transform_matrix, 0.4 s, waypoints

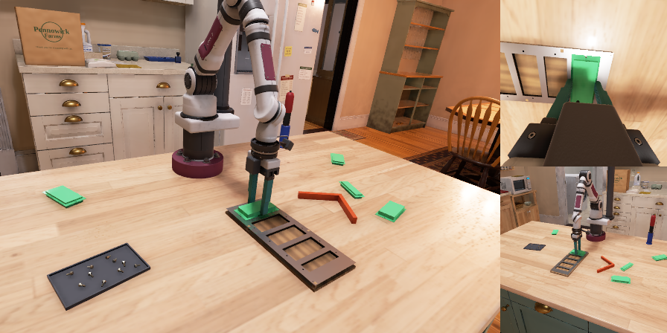R 337 -1 35, 0 -1 -100, -100 -1 0, 42. Camera 863 -447 431, -73 56 -39, 58 81 9
matrix: 0.012 -1.000 -0.002 0.337 -1.000 -0.012 -0.006 -0.001 0.006 0.002 -1.000 0.035; gripper: 0.042

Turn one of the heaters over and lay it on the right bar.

matrix: 0.014 -1.000 0.001 0.337 -1.000 -0.014 -0.003 -0.001 0.003 -0.001 -1.000 0.031; gripper: 0.032
